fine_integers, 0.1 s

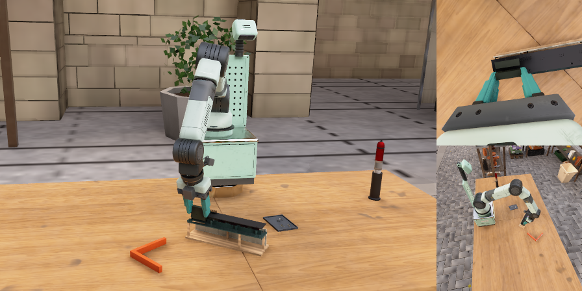R 442 -161 103, -28 19 -94, 59 81 -1, 48. Camera 1820 -398 693, -94 20 -26, 20 98 3
44160,-16138,10286,-8659,-26704,-1405,4794

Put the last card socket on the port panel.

44150,-16192,10150,-8647,-26699,-1289,3797
